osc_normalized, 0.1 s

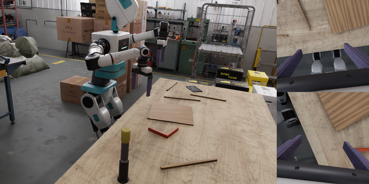R 413 -334 180, -1 4 -100, 89 -46 -3, 128. L 441 5 307, 0 0 -100, 0 -100 0, 128. Base. Camera 826 -1647 678, -29 89 -35, 94 33 7

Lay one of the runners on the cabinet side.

[0.012, 0.005, -0.002, -0.020, 0.003, -0.006, -1.00, 0.000, 0.000, 0.000, 0.000, 0.000, 0.000, -1.00, 0.000, 0.000, 0.000]
